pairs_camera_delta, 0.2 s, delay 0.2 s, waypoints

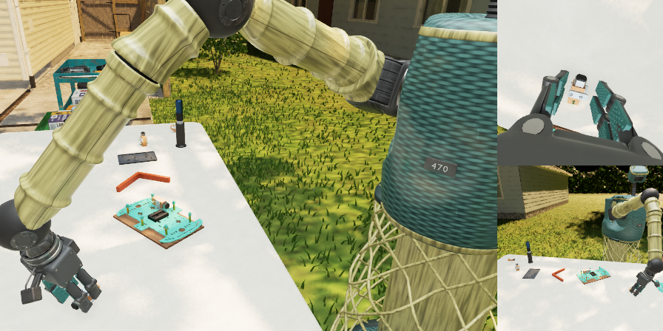R -353 264 778, 9 73 68, -93 -19 33, 50. Base. Camera 599, 3 -92 -40

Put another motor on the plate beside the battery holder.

grip=-36 | base forward=+0 left=+0 turn_left=+0.0
